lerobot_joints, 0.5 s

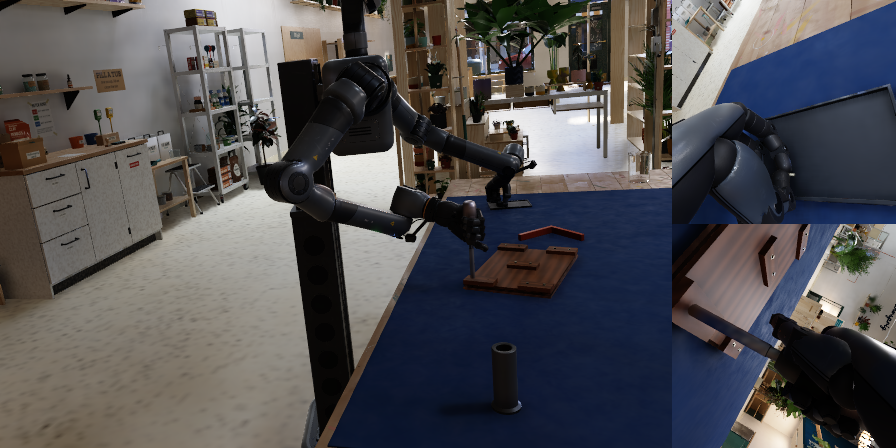R joints -43 38 -35 123 -80 -58 24, 316 -294 136, 42 -86 -31, 88 46 -10, 0, tips 68 94 79, 23 31 74, 6 27 63, -12 25 61. L joints 25 46 -41 62 34 -89 132, 504 514 3, 0 -8 -100, 45 -89 7, 0, tips 17 -40 107, 24 -52 109, 6 -44 68, -13 -41 61. Torso joints 727. Base. Camera 112 -1692 576, -10 96 -25, 99 7 -11
{"right_j1.pos": -43.3, "right_j2.pos": 38.2, "right_j3.pos": -35.3, "right_j4.pos": 122.9, "right_j5.pos": -80.0, "right_j6.pos": -58.0, "right_j7.pos": 24.1, "right_grip.pos": 0, "right_thumb_x.pos": 68.4, "right_thumb_y.pos": 94.4, "right_thumb_z.pos": 79.0, "right_index_x.pos": 23.4, "right_index_y.pos": 31.2, "right_index_z.pos": 73.9, "right_middle_x.pos": 5.6, "right_middle_y.pos": 27.2, "right_middle_z.pos": 62.7, "right_ring_x.pos": -11.8, "right_ring_y.pos": 24.9, "right_ring_z.pos": 61.0, "left_j1.pos": 25.4, "left_j2.pos": 46.4, "left_j3.pos": -41.0, "left_j4.pos": 62.5, "left_j5.pos": 34.1, "left_j6.pos": -89.5, "left_j7.pos": 132.3, "left_grip.pos": 0, "left_thumb_x.pos": 17.1, "left_thumb_y.pos": -40.4, "left_thumb_z.pos": 107.1, "left_index_x.pos": 24.4, "left_index_y.pos": -51.8, "left_index_z.pos": 108.9, "left_middle_x.pos": 5.6, "left_middle_y.pos": -43.9, "left_middle_z.pos": 67.7, "left_ring_x.pos": -13.3, "left_ring_y.pos": -41.1, "left_ring_z.pos": 60.8, "t1.pos": 727.3, "forward.pos": 0.0, "left.pos": 0.0, "turn_left.pos": 0.0}

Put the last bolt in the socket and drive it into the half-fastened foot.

{"right_j1.pos": -43.2, "right_j2.pos": 37.9, "right_j3.pos": -35.6, "right_j4.pos": 122.8, "right_j5.pos": -80.5, "right_j6.pos": -58.4, "right_j7.pos": 23.9, "right_grip.pos": 0, "right_thumb_x.pos": 67.2, "right_thumb_y.pos": 95.3, "right_thumb_z.pos": 79.1, "right_index_x.pos": 23.4, "right_index_y.pos": 31.2, "right_index_z.pos": 67.8, "right_middle_x.pos": 5.6, "right_middle_y.pos": 31.2, "right_middle_z.pos": 59.9, "right_ring_x.pos": -11.8, "right_ring_y.pos": 28.1, "right_ring_z.pos": 55.1, "left_j1.pos": 25.0, "left_j2.pos": 47.4, "left_j3.pos": -40.1, "left_j4.pos": 64.6, "left_j5.pos": 34.3, "left_j6.pos": -91.0, "left_j7.pos": 132.2, "left_grip.pos": 0, "left_thumb_x.pos": 18.2, "left_thumb_y.pos": -43.3, "left_thumb_z.pos": 105.8, "left_index_x.pos": 24.4, "left_index_y.pos": -49.1, "left_index_z.pos": 106.4, "left_middle_x.pos": 5.6, "left_middle_y.pos": -44.0, "left_middle_z.pos": 67.6, "left_ring_x.pos": -13.2, "left_ring_y.pos": -41.2, "left_ring_z.pos": 60.7, "t1.pos": 727.1, "forward.pos": 0.1, "left.pos": 0.0, "turn_left.pos": 0.0}
